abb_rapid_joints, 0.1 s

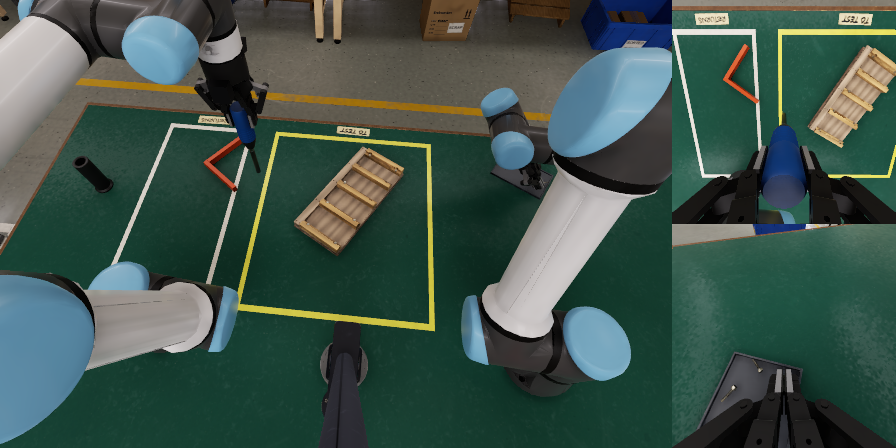R joints -4 23 121 133 131 107, 515 -474 39, -20 -64 -74, -96 29 1, 1. L joints 6 -17 110 93 90 6, 409 251 311, 0 0 -100, 0 -100 0, 35. Camera -96 7 845, 47 5 -88, 11 -99 0
T_ROB_R: MoveAbsJ [-3.9,22.7,121.5,133.0,130.8,106.9], vmax, fine, tool0;
T_ROB_R: g_MoveTo 1.4;
T_ROB_L: MoveAbsJ [5.7,-17.5,110.0,92.6,89.9,5.8], vmax, fine, tool0;
T_ROB_L: g_MoveTo 34.8;

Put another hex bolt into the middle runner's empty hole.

T_ROB_R: MoveAbsJ [-3.3,20.2,121.0,129.9,129.1,105.4], vmax, fine, tool0;
T_ROB_R: g_MoveTo 0.0;
T_ROB_L: MoveAbsJ [5.8,-17.3,109.7,92.1,90.0,5.9], vmax, fine, tool0;
T_ROB_L: g_MoveTo 19.9;
